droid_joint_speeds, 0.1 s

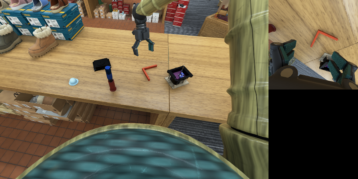R joints 126 3 32 79 -30 -76 7, 785 -25 182, -30 -17 -94, 49 -87 0, 106. Torso joints 573. Base. Camera 123 4 652, 59 3 -81, 6 -100 0

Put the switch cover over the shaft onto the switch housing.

[-0.08, -0.29, 0.21, -0.17, -0.25, 0.13, -0.57, 0.06, -0.001, 0.000, 0.000, 0.00]
